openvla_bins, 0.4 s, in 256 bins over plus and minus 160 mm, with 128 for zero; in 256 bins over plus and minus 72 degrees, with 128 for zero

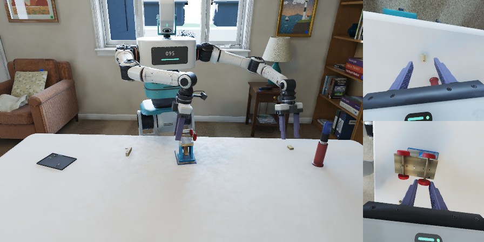R -18 64 1112, -17 88 45, 14 47 -87, 34. L 553 78 1260, 8 99 8, 97 -9 22, 64. Base. Camera 642, 0 -91 -40

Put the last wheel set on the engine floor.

126 131 129 128 128 127 48 128 128 128 128 128 128 128 128 128 128
